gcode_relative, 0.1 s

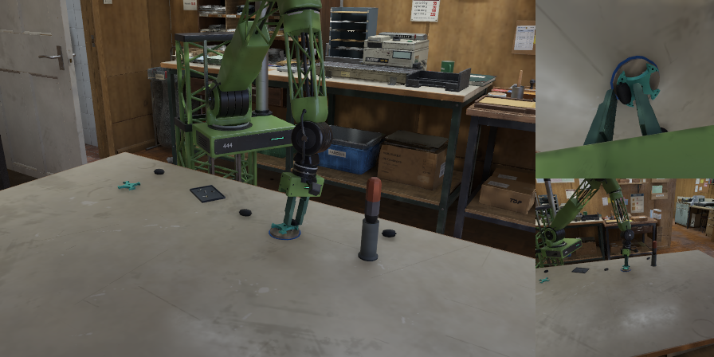R 745 -114 18, 0 -22 -98, 10 -97 22, 28. Base. Camera 1779 -719 599, -83 43 -35, 46 89 0

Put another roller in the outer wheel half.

G91 G1 X-0.4 Y-0.3 Z3.8
